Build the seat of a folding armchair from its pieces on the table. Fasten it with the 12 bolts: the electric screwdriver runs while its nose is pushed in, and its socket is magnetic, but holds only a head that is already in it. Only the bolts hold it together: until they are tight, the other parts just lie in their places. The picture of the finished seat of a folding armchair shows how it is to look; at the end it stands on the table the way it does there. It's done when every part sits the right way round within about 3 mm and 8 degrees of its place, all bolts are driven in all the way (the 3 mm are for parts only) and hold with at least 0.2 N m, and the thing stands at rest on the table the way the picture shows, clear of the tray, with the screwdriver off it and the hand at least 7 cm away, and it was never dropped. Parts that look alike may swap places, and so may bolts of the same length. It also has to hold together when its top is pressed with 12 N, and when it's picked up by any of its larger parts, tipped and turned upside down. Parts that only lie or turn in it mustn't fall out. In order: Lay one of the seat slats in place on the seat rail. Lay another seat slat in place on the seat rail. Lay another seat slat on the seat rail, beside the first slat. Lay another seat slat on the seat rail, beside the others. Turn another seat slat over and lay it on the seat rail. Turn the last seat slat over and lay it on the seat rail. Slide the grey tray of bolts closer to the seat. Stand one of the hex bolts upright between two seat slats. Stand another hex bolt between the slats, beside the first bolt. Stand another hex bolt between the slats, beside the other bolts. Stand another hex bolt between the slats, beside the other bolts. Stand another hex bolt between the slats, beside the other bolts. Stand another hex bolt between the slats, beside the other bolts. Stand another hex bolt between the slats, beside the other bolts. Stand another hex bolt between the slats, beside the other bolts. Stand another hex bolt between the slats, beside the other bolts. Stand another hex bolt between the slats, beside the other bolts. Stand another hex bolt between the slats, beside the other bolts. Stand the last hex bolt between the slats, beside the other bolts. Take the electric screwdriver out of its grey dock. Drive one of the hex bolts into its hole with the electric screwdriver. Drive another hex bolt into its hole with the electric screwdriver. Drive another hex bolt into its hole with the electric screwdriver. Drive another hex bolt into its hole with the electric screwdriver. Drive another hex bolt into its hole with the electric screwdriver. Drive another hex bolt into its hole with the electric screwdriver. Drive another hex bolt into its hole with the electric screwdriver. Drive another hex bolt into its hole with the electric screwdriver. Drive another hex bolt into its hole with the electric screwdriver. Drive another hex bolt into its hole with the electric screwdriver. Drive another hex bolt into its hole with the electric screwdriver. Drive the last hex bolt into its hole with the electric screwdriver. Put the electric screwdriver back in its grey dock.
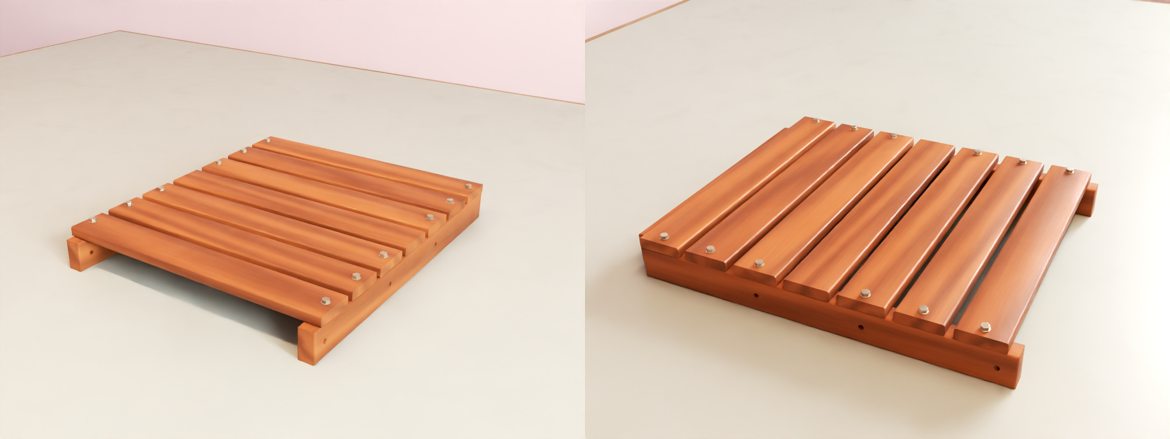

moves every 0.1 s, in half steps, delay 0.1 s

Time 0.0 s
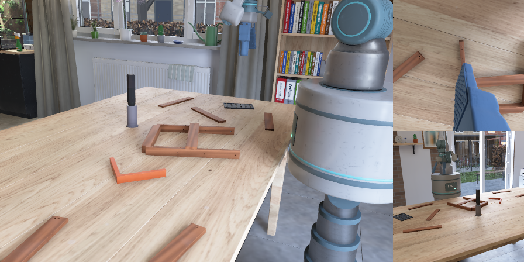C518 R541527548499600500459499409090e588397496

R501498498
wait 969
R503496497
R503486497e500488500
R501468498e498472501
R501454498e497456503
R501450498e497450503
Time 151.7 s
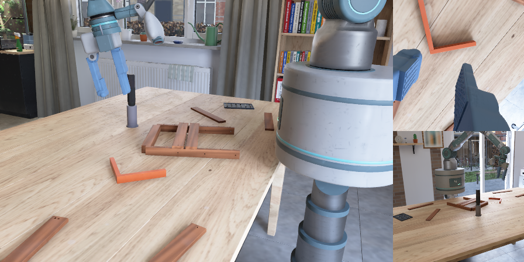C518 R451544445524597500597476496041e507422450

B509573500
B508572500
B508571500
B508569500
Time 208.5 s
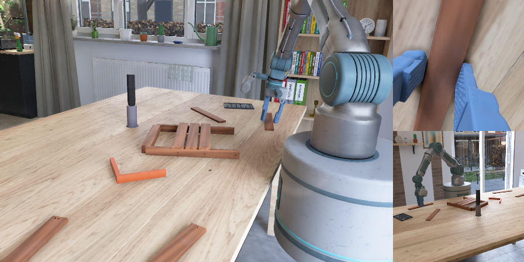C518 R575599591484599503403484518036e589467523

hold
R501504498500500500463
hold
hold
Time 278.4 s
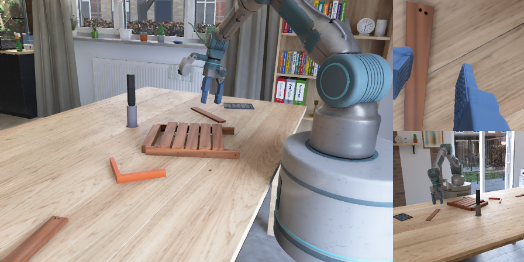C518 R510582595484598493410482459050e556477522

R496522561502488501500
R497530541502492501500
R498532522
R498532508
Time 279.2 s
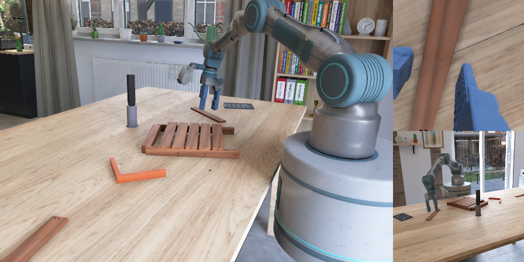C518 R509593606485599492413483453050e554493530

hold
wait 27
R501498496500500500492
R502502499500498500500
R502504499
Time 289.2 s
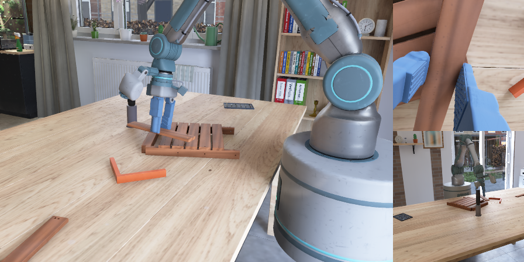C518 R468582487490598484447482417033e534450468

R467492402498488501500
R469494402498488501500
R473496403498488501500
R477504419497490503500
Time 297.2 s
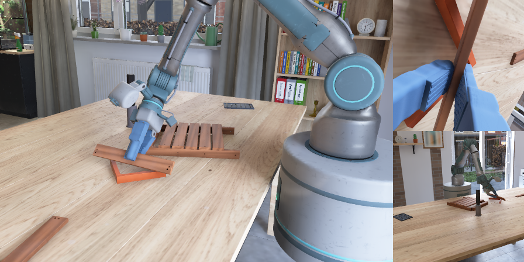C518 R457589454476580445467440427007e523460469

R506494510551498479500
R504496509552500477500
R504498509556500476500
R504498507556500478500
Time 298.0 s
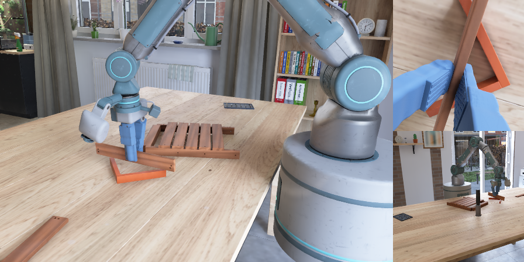C518 R458590456509598518460520410007e519459443

R503504505553500479500
R503500503547500482500
R503498503535500487500
R503498503521500491500
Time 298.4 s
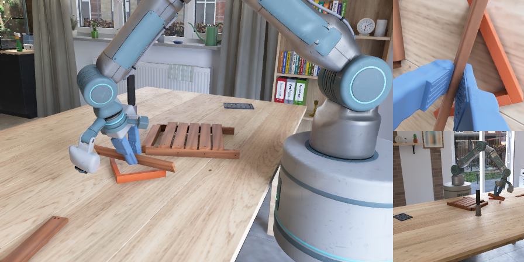C518 R458591456522585549466553423007e511469433

R503498503510500494500
hold
R504498501
hold
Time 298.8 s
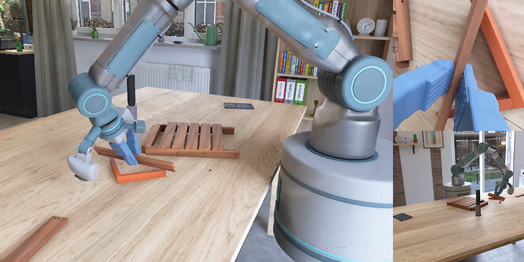C518 R458591457524582552467558425007e510471431

hold
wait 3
R502500501
R502504501
R502508501
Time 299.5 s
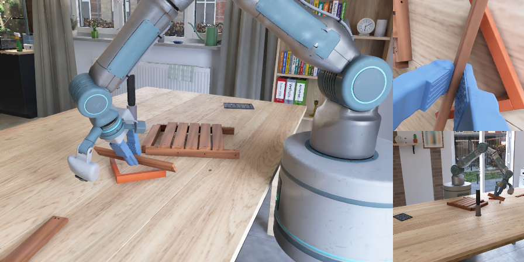C518 R459592456524582552467558425007e509472431

R502508499
R502508499
R502496501
hold
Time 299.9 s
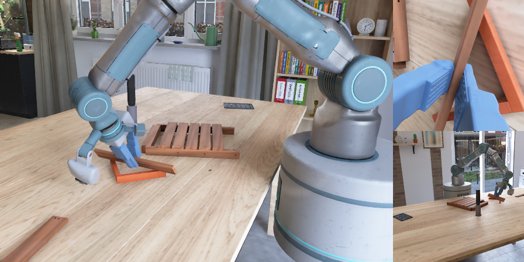C518 R458593456524582553467558425007e509473431

hold
hold
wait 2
R502498501500500500522
hold
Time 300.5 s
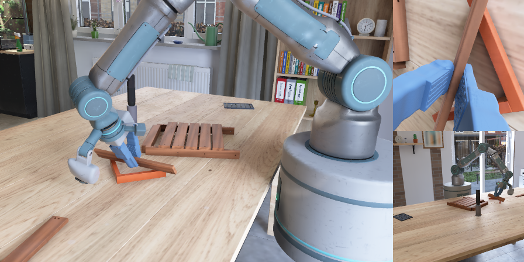C518 R458593456524582552467558425009e509472431

hold
hold
hold
hold
hold
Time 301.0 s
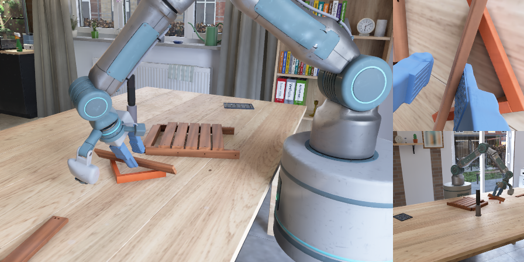C518 R458593456524582552467558425029e509472431

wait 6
R502498499498500501506
R501500496
R498502493495500503500
R497504489493500504500
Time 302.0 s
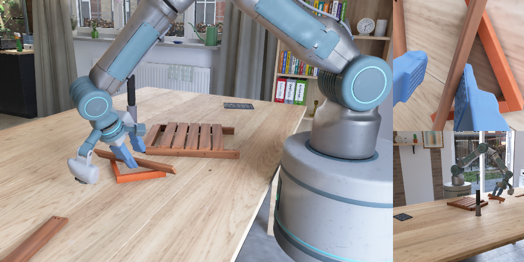C518 R458594455523583551467556424035e509472431

R497506489490500506515
R497508487488500505500
R495506486488500505500
R496500484486500506500
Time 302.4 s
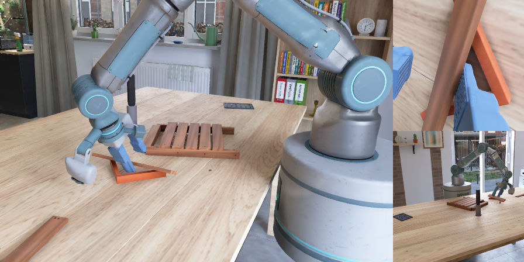C518 R457596452520588544465548420050e510471432

R496490484483500508500
R497478487481500507500
R499476489474500512500
R503480497462500517500
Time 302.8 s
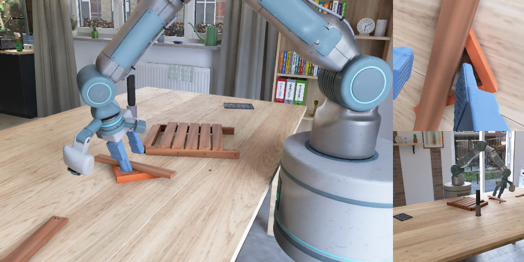C518 R455593449514594531462534414050e514465435

R503482503453500518500
R503484505449500521500
R503486505453500520500
R503486505460500518500
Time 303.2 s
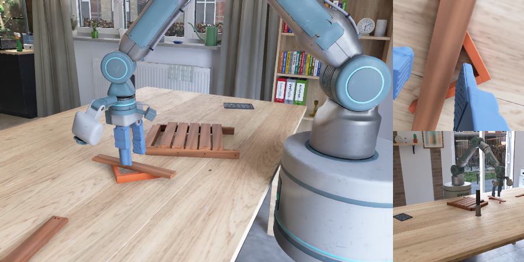C518 R455589450499600497460497409050e522456447

R501488502472500513500
R501492502
hold
hold
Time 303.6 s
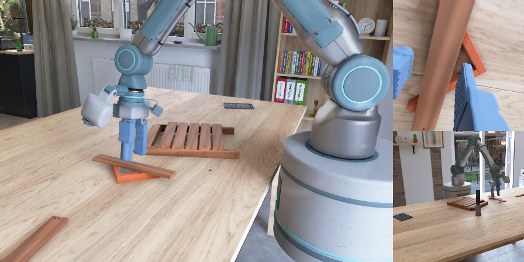C518 R455588451493599485460483410050e524455452

hold
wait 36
R502500501500500500492
R506512500
R509522498
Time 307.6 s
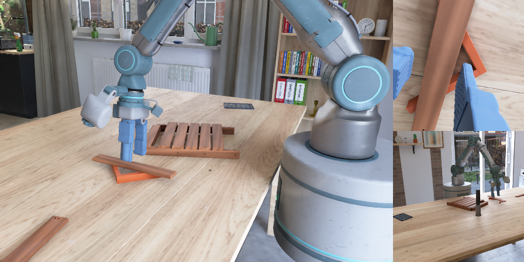C518 R456589450493599485460484410043e523455452

R509524498499502502500
R507518498
R504512501
R502504501
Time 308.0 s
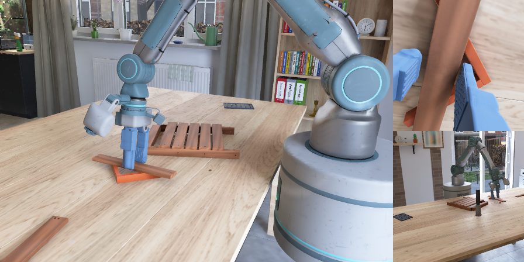C518 R457594450493599485459483410042e521457452

R502500501
R502498501500500500460
R502498501500500500460
R502496501500500500460
R502496501
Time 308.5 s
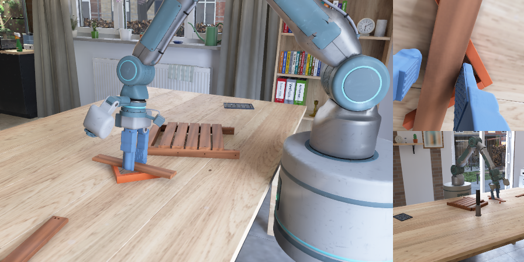C518 R456594450493599485459483410042e521457452

hold
R502498501500500500460
hold
hold
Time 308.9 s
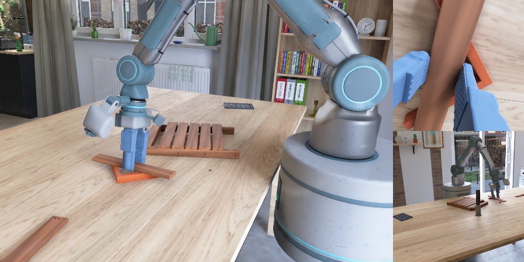C518 R456594450493599485459483410033e521457452

hold
hold
hold
hold
hold
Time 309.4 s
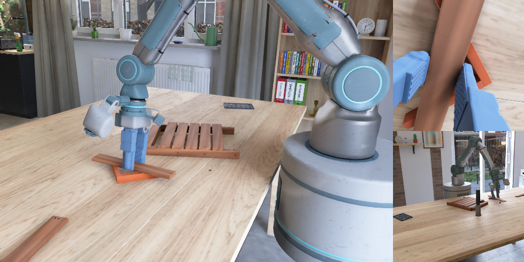C518 R456594450493599485459483410033e521457452

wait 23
R502498501
R502492501
R504482501
R507470504
R512462508500504500500
R524458519500512500500
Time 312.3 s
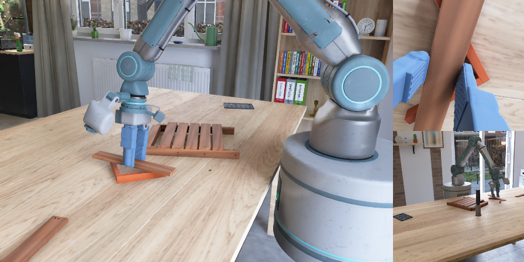C518 R457590451493599485459483410033e525454452

R537458533500518500500
R553466550500526500500
R564476563502532501500
R569486567502534501500
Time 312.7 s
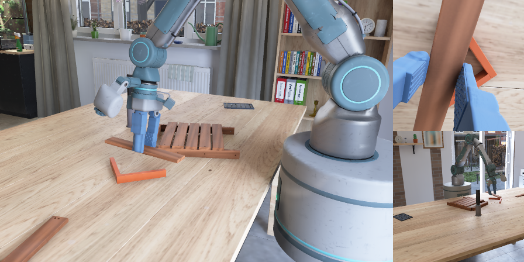C518 R466583459490599486445483418033e535446456

R573492568502534501500
R576494571502536501500
R579492574502540501500
R581492576502540501500
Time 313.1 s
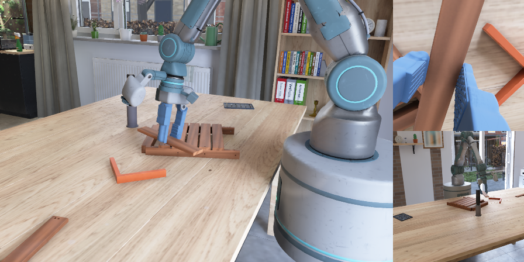C518 R482581474486598490425482436033e546441461

R581494576501538502500
R577494573499536502500
R576492571499536502500
R578490571499538502500
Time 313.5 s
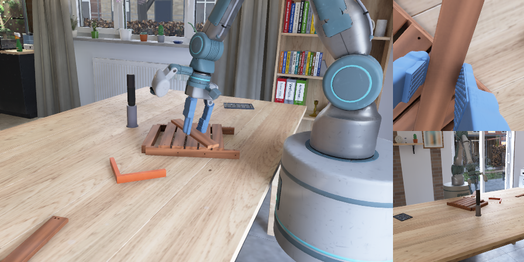C518 R498580490481598494411480460033e556437467

R579490574499538502500
R577492573499536502500
R572494572499534502500
R566504562499532502500
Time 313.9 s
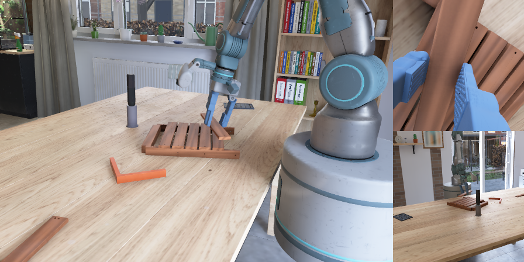C518 R515578506477597498404477486033e566435471

R557514549499526502500
R540524536500518500500
R525530523500512500500
R511532511
